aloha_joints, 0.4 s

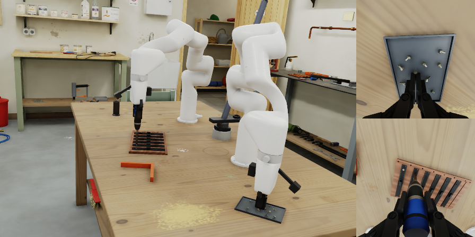R joints 75 31 -40 92 21 65 30, 488 72 170, 0 -1 -100, 0 -100 1, 31. L joints -16 15 -47 143 25 30 46, 227 688 28, 2 -2 -100, 77 64 0, 2. Camera 873 1490 560, -37 -89 -27, -93 36 7
[-0.280, 0.257, -0.818, 2.496, 0.438, 0.522, 0.803, 0.02, 1.307, 0.545, -0.692, 1.604, 0.364, 1.134, 0.528, 0.35]

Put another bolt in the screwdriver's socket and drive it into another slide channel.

[-0.285, 0.261, -0.811, 2.496, 0.447, 0.521, 0.795, 0.00, 1.309, 0.544, -0.690, 1.626, 0.365, 1.113, 0.525, 0.00]
